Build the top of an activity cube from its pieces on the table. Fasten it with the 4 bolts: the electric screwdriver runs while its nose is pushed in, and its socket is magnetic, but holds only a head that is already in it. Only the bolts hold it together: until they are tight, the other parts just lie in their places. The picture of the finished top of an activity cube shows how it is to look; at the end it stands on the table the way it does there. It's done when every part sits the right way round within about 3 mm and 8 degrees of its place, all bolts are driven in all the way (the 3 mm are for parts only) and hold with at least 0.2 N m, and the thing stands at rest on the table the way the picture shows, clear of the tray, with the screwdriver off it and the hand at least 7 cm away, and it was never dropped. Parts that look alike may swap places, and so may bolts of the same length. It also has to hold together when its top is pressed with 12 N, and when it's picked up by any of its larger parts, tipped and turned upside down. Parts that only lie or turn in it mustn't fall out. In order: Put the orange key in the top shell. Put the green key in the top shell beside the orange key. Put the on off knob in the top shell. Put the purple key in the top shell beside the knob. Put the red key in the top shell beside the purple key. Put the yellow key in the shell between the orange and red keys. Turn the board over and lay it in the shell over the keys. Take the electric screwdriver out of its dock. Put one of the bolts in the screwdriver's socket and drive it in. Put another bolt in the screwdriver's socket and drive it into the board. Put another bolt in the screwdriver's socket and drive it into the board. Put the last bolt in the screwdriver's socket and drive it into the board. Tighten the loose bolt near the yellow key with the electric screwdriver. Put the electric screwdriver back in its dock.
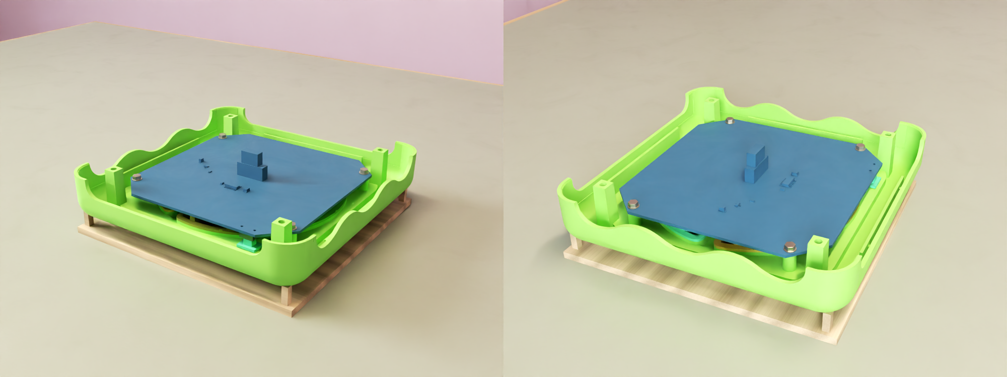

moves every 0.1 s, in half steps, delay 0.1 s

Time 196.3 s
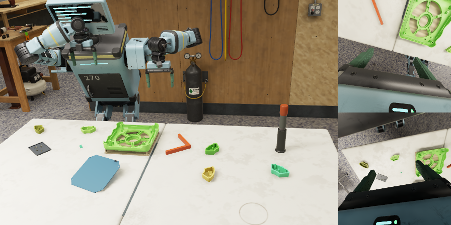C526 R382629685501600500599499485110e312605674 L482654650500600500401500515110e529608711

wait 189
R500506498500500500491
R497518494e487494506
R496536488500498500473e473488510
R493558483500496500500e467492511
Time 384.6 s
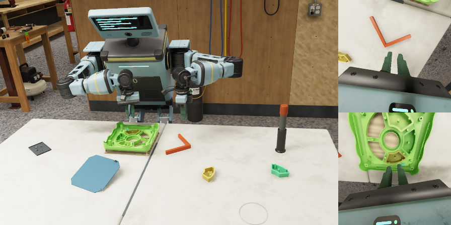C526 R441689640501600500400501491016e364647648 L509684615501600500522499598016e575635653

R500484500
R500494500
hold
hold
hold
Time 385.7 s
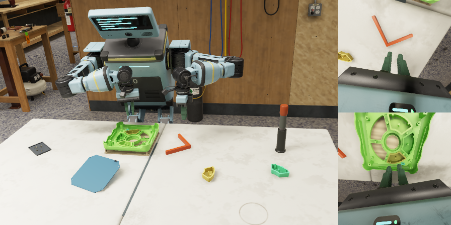C526 R442686637501600499400501491016e365644643 L510683611501600500522500598016e576635649

B551525500
B551525500
B547523500
B538519499
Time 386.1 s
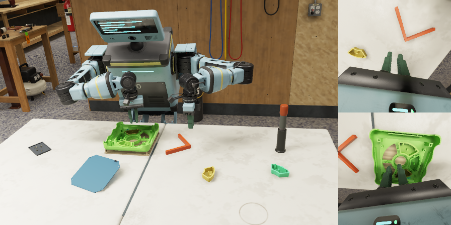C526 R449686613501600500400501491016e372644621 L517684588501600500522499598016e583635626

B526513499
B512506500
hold
hold
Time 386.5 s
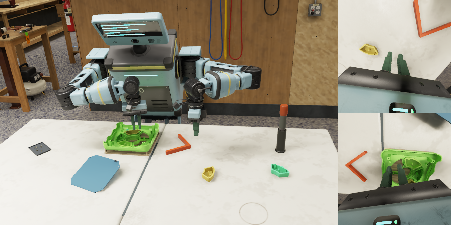C526 R453686600501600500400501491016e376644608 L521684574501600501522499598016e587635613

hold
hold
hold
hold
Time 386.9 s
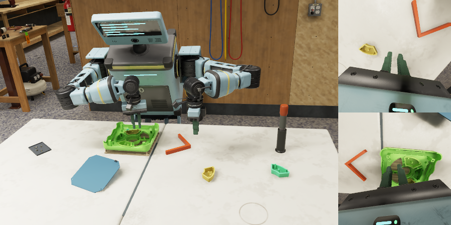C526 R452686601501600500400501491016e376644608 L521684576501600500522499598016e587635614

hold
hold
hold
hold
hold
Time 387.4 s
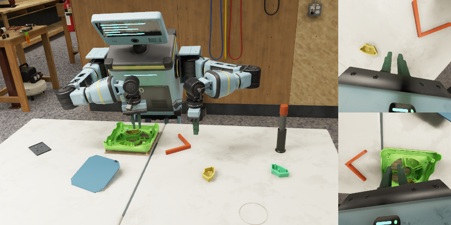C526 R453686601501600500400501491016e376644608 L521684575501600500522499598016e587635614

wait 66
L503504491
L507508479500502500504
L511518456500506500500
L518528432500508500500
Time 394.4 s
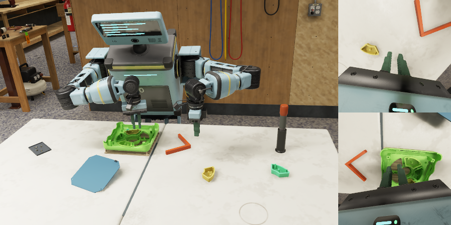C526 R453686601501600500400501491016e376644608 L522685572501600500523499597020e587636613

L523536417500508500500
L526542411498508500500
L527550413498508500500
L526558421498508500500e472516476
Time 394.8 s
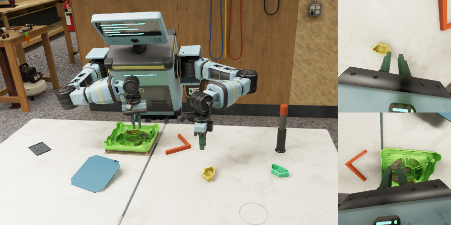C526 R453686601501600500400501491016e376644608 L527693555500600501529499596020e582639609

L519564442498506500503
L511564466498504500500
L506554487498502500495
L501536496
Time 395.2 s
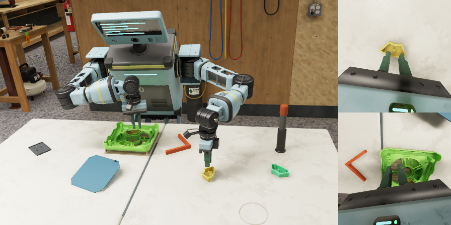C526 R452686601501600500400501491016e376644608 L530706544500600500533500595022e577643605

L502520500
hold
hold
hold
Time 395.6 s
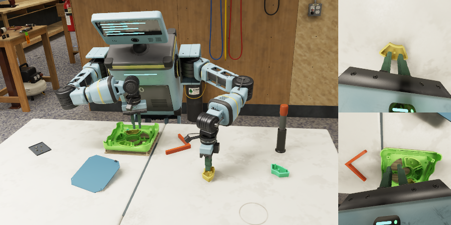C526 R452686601501600500400501491016e376644608 L531710544500600500533500595018e577646605

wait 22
L500506500
L498522500
L498536500502498500500
L500536498
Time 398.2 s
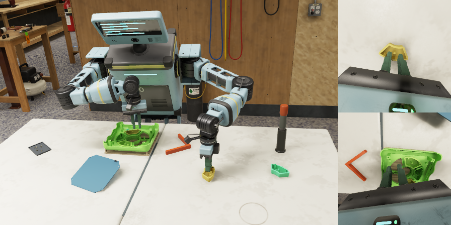C526 R452686601501600500400501491016e376644608 L530712544500600500533500595018e577646605

L502528498500500500500
L500514500
hold
hold
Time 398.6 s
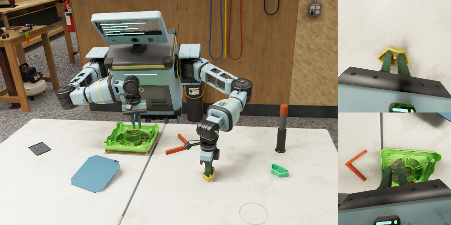C526 R452686601501600500400501491016e376644608 L531718544500600500532500595018e576649604

L500500500500500500482
hold
hold
hold
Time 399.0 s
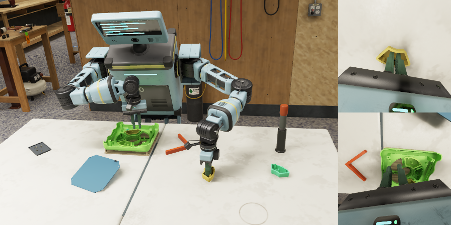C526 R453686601501600500400501491016e376644608 L530718544500600500532500595006e576649604

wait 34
R492500499 L500490500
R478500500e474478504 L500476500
R453498499 L496460501e504478497
R426496496 L490448504500498500500
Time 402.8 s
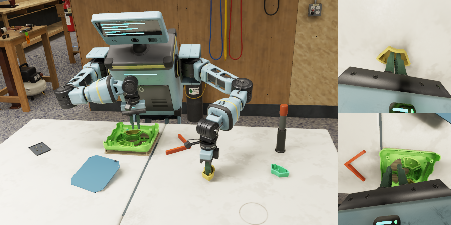C526 R451686601501600500400501491016e374642609 L530715544500600500532500595005e576648604

R408496496 L469444511500494500500
R398500498 L445452525502490500500
R394498499e410494555 L427458536500486500500
R394498499 L418468545500484500500
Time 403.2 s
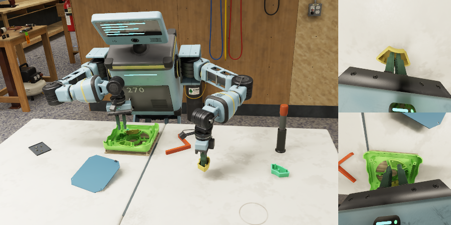C526 R432685600501600500400501491016e356641617 L524704546500600500528500596005e575644603

R394496499 L415476552500484500500e475492480
R396496498 L414480556502484500500
R398498496 L417486562502482500500
R398498496 L419486565500482502500
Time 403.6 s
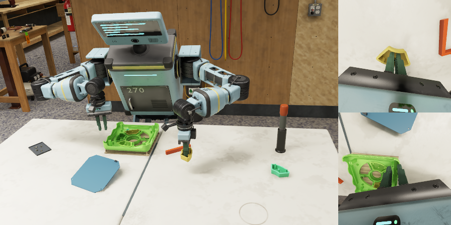C526 R409685600501600499400501491016e338640631 L506699557500600500516500599005e570642599

R398498496 L426488567500482502500e467496481
R400496496 L428490568502480502500
R410496496500500502500 L430492572502480500500
R424498496 L433494575502482500500
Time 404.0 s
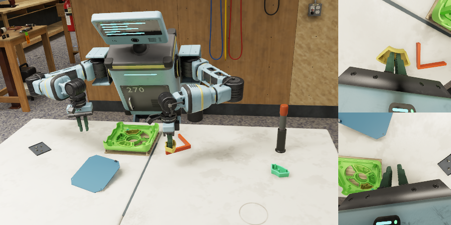C526 R387684599501600499400501491016e327639647 L489696572499600500502500600005e563642595

R445496497 L435492575500482500500
R463498498 L440494578500482502500e448500478
R482500499e494494511 L444496580500482502500
R492500499 L448496581502480500500
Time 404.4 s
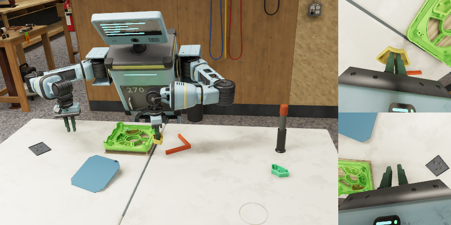C526 R375684598501600499400501490016e323639655 L475695588500600500489500599005e552643590

L449498585502480500500
L452504591502482500500
L456508592500482500500
L460512593500482502500
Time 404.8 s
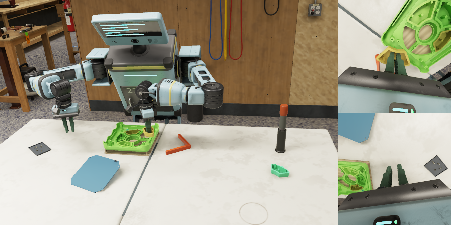C526 R374684598501600500400501491016e322638656 L464694607500600501475499597005e539644586

L467518588502484502500
L476524579502486500500
L485534561500490500500
L492542540500494500500
